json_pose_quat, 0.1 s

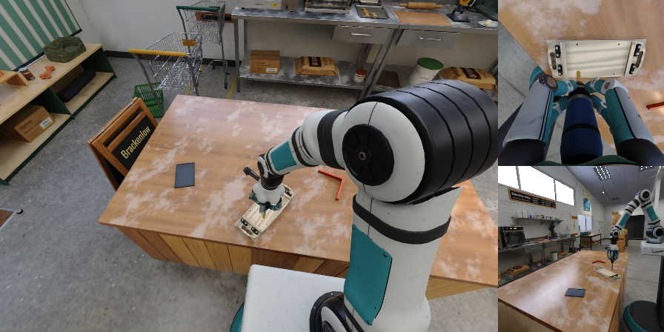R 420 193 178, 6 2 -100, 5 -100 -1, 28, tips 0 -24 146, 21 -6 146, 12 16 147, -12 17 147, -23 -6 146. Base. Camera 17 199 900, 61 9 -78, 15 -99 0
{"arm": {"position": [0.420, 0.193, 0.178], "rotation": [0.007, -0.999, -0.024, -0.032], "gripper": 0.028, "thumb": [0.000, -0.024, 0.146], "index": [0.021, -0.006, 0.146], "middle": [0.012, 0.016, 0.147], "ring": [-0.012, 0.017, 0.147], "little": [-0.023, -0.006, 0.146]}, "base": [0.000, 0.000, 0.000]}

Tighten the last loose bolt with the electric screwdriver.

{"arm": {"position": [0.380, 0.199, 0.175], "rotation": [0.007, -0.999, -0.024, -0.030], "gripper": 0.013, "thumb": [0.003, 0.007, 0.126], "index": [-0.022, 0.006, 0.108], "middle": [-0.011, -0.014, 0.120], "ring": [0.011, -0.018, 0.112], "little": [0.017, 0.003, 0.115]}}
